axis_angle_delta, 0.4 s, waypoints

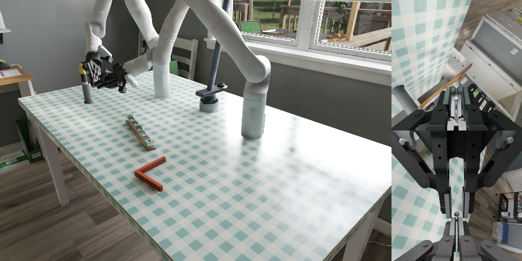R 471 -282 938, 40 64 -66, 66 29 69, 2. L 456 -241 936, 70 -59 -41, 66 30 69, 15. Camera 981 1032 1339, -59 -68 -44, -76 65 -1

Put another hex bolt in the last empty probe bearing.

right position: 0.0 0.0 0.0; gripper: 0.0
left position: 0.1 0.0 -0.1; gripper: 0.0
